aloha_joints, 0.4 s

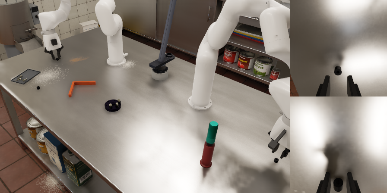R joints -58 15 3 135 12 40 35, 315 -645 28, 4 21 -98, -98 17 0, 28. L joints 61 -18 -136 129 -20 39 -71, 179 778 68, 0 0 -100, -18 -98 0, 29. Camera 1080 887 861, -59 -55 -59, -68 73 0
[1.067, -0.319, -2.377, 2.254, -0.348, 0.683, -1.239, 0.33, -1.005, 0.259, 0.056, 2.350, 0.215, 0.690, 0.617, 0.31]

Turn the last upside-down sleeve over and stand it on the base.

[1.067, -0.320, -2.377, 2.253, -0.347, 0.683, -1.239, 0.33, -0.958, 0.218, 0.039, 2.409, 0.139, 0.603, 0.707, 0.31]
